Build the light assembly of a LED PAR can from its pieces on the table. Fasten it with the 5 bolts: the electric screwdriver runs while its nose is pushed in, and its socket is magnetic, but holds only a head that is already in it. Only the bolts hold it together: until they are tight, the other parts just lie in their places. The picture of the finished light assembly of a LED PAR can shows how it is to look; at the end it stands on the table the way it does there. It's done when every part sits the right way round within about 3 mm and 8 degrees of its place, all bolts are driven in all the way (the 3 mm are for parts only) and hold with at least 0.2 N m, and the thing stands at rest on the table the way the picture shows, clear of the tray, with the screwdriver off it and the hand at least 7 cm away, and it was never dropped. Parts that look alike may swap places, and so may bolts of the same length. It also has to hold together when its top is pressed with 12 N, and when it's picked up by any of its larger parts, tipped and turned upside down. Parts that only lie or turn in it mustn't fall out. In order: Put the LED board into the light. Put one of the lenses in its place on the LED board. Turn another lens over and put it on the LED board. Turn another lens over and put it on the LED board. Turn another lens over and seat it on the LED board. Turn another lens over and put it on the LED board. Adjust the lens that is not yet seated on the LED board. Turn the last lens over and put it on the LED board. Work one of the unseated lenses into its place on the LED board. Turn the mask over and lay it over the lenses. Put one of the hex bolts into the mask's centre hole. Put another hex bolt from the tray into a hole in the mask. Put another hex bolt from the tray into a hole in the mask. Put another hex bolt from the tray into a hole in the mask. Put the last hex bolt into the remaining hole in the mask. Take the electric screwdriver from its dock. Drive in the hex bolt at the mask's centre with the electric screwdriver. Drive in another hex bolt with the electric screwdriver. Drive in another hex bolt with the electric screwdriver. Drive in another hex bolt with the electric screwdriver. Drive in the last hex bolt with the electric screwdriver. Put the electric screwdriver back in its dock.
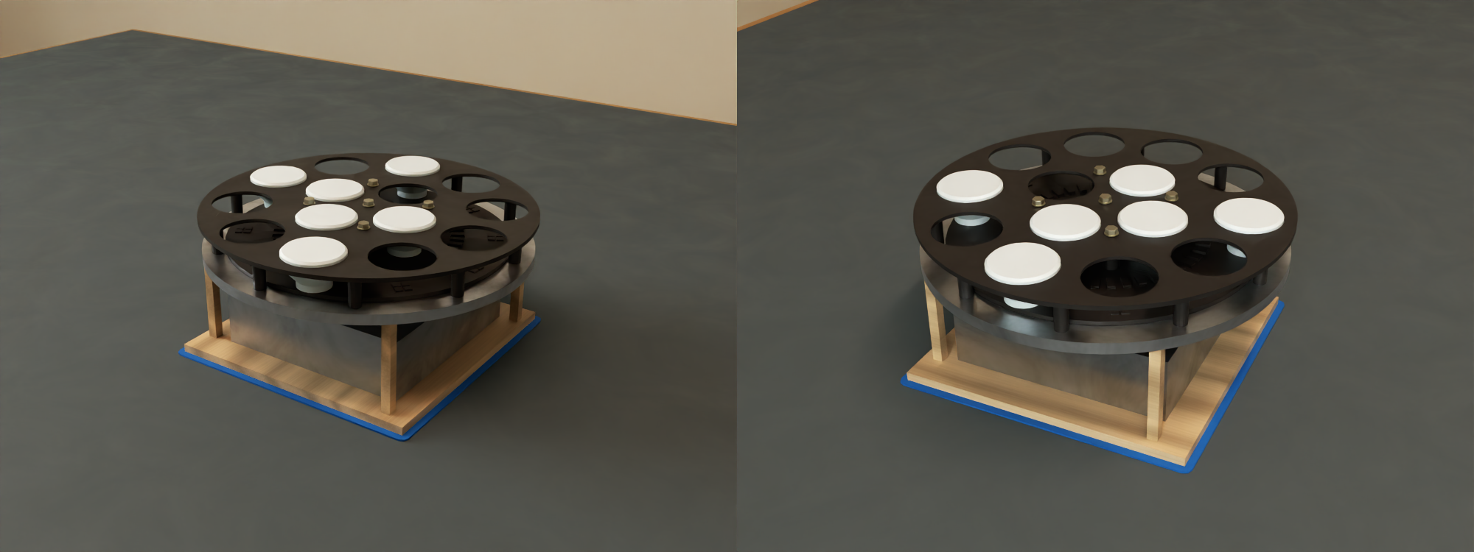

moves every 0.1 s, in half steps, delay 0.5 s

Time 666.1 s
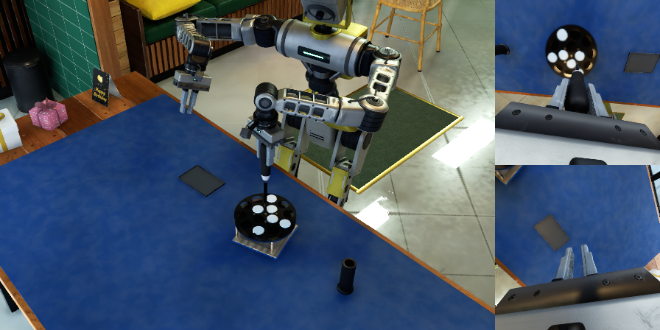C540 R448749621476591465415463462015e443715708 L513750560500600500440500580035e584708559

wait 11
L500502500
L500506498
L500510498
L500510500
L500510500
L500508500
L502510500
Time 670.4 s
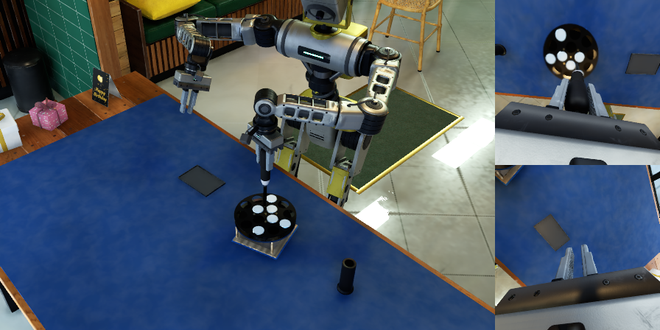C540 R448749621476591465415463462015e443715708 L513754560500600499440500580035e584710559

hold
hold
hold
L502510500
hold
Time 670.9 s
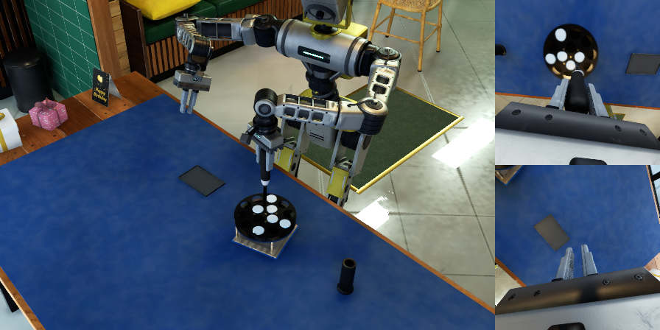C540 R448749621476591465415463462015e443715708 L513754560500600499440500580035e584710559

hold
L500508500
hold
L500510500
hold
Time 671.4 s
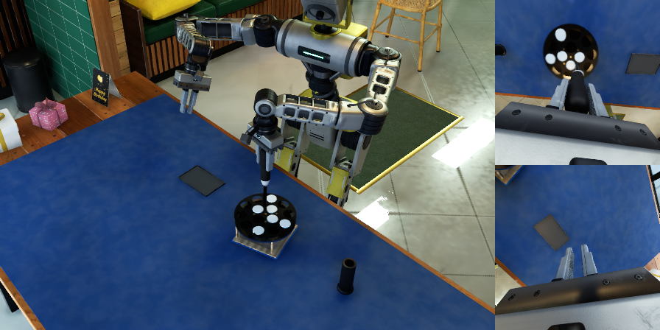C540 R448749621476591465415463462015e443715708 L513755560500600499440500580035e584710559

hold
hold
hold
hold
hold
